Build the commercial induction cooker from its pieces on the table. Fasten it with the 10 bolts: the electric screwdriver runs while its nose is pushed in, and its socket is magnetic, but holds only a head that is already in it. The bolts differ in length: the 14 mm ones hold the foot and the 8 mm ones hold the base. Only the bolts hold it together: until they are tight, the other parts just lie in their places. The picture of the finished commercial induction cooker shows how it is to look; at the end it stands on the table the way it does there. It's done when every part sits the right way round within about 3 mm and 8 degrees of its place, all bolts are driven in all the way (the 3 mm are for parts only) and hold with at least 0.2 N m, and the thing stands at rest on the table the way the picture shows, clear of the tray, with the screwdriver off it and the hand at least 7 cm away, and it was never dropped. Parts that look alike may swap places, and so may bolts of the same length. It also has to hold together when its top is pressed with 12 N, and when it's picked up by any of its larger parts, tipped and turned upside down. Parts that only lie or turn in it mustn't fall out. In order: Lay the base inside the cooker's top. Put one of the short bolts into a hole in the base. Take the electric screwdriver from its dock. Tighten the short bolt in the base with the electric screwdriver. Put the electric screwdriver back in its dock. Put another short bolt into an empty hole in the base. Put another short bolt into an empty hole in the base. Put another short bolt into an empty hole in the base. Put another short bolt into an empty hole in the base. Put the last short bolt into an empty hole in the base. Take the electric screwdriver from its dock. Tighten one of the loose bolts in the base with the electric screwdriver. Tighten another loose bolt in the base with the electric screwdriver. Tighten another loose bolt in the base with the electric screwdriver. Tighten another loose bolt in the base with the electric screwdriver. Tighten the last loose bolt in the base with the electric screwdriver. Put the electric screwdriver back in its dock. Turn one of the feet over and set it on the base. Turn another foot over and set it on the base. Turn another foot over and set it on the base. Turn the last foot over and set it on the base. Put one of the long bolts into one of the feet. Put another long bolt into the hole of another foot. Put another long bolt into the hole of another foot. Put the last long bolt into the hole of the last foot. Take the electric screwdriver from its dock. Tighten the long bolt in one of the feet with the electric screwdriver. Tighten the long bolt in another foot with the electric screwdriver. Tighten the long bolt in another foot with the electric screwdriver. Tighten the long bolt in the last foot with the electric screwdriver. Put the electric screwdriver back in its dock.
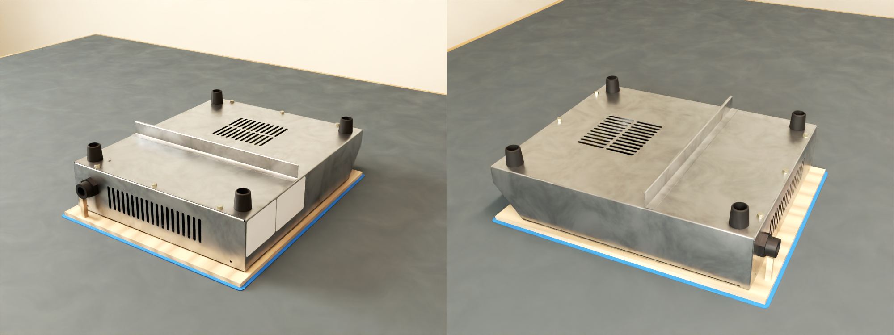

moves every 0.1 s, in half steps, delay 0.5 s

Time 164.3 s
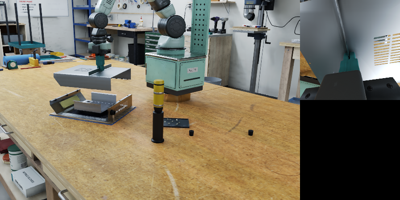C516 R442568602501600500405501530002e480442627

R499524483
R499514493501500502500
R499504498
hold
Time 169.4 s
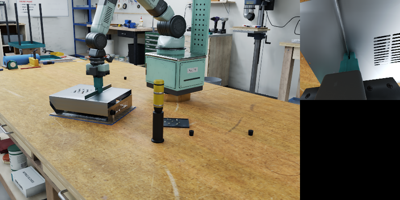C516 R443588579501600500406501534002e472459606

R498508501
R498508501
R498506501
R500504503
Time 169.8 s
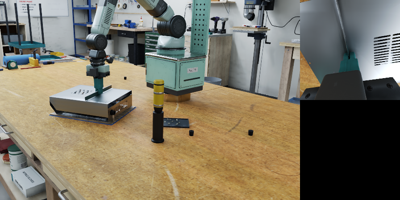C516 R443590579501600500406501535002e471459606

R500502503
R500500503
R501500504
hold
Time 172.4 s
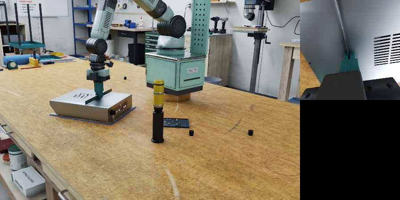C516 R443594579501600500406501535002e469462604

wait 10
R499494498
R499492498
hold
hold
R500496500
R500498500
hold
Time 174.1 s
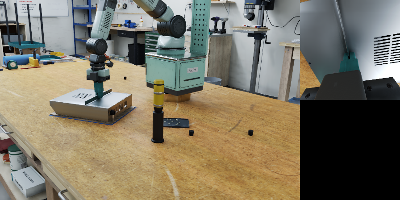C516 R443594579501600500406501535002e469462604

R500498500
R499498498
hold
R500500500
hold
R500498500
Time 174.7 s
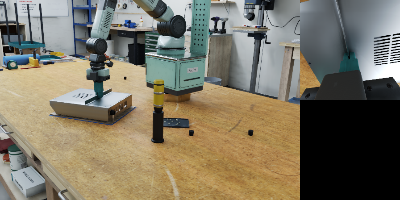C516 R443594579501600500406501534002e469462604

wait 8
R500496500
R500494500
R500490500
hold
R500494503
R500498503
hold
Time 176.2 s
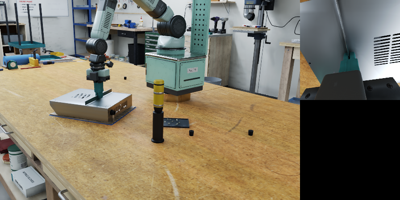C516 R443594579501600500406501535002e469462604

R498500501
hold
R498500501
hold
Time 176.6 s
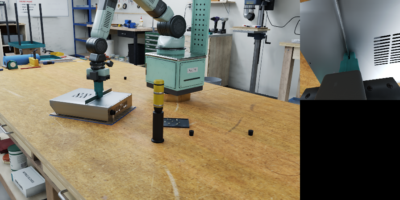C516 R443593579501600500406501535002e470462605

R500498500
hold
R500498500
hold
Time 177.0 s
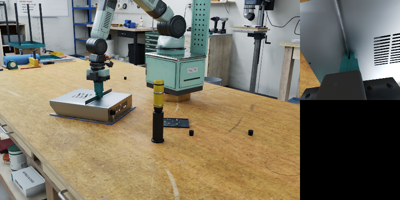C516 R443594579501600500406501535002e469462604

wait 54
R500502500500500500528
hold
hold
hold
hold
hold
hold
R500494500
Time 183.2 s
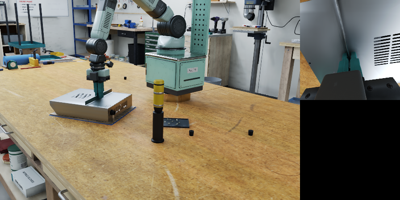C516 R443594579501600500406501535022e469463604

R500484500
R500472500
R506464498500498500540
R530456487503492500540
R560454473507486499540
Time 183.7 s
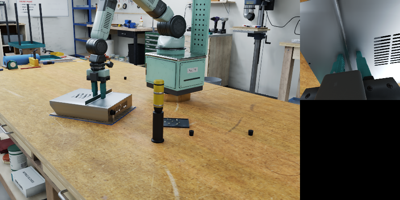C516 R443594579501600500406501535030e469463604

R583464463510480500540
R594476457513476500531
R597488455513474500500
R601492454513474500500
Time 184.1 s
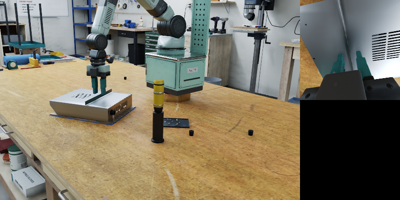C516 R444588579501600500406501534037e472459606

R601492457513474500500
R604490454513472500500
R597492452513474500500
R596494451513474500500
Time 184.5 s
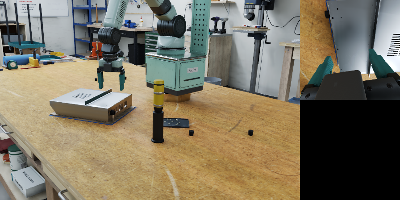C516 R462581571500600508402499519090e484452600

R596498453514472502500
R596498458513472500500
R596502458513474500500
R592504456511474501500
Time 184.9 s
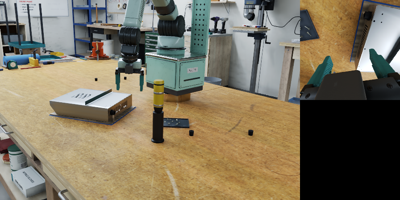C516 R482579562497599517400497500090e499452591

R591506457511476501500
R583504460511478501500
R574504465510480500500
R559506472507484499500
